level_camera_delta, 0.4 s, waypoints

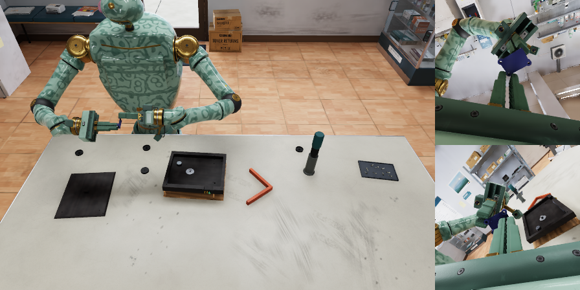R -389 740 906, 100 0 -2, -1 50 -87, 2. L -360 710 937, -100 -8 -2, 6 -52 -85, 8. Base. Camera 991, 0 68 74, 100 0 0

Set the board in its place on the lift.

R501500500500500500512 L500501500500500500499 B500500500
